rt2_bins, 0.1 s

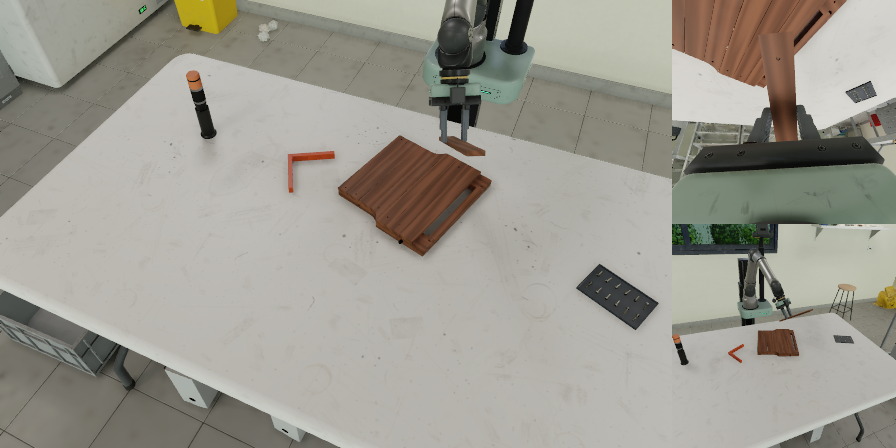R 648 141 978, 53 27 -81, -44 90 1, 35. Base. Camera 1634 326 1849, -56 -29 -77, -42 91 -3

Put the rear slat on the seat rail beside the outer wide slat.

0 128 131 119 125 137 117 203 128 128 128
